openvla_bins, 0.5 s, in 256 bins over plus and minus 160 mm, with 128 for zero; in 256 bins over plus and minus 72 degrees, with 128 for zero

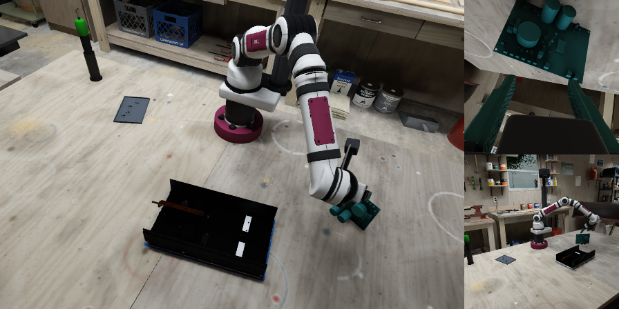R 286 80 688, 51 13 85, -78 -35 52, 61. Camera 1432, 8 -69 -72

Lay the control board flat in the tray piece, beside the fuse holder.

121 170 162 153 142 141 195
